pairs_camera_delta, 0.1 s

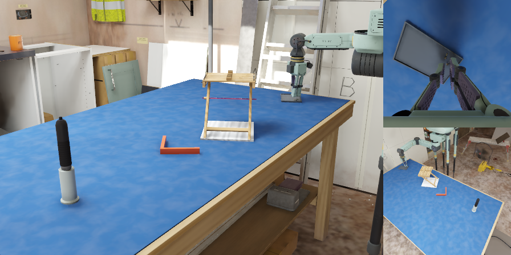R 497 -168 2025, 1 95 31, 38 28 -88, 11. Base. Camera 529, -1 -95 -32

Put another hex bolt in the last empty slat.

position x=-3 y=+0 z=-1 rotation rx=+0.2 ry=+16.0 rz=+5.3 | base forward=+0 left=+0 turn_left=+0.0
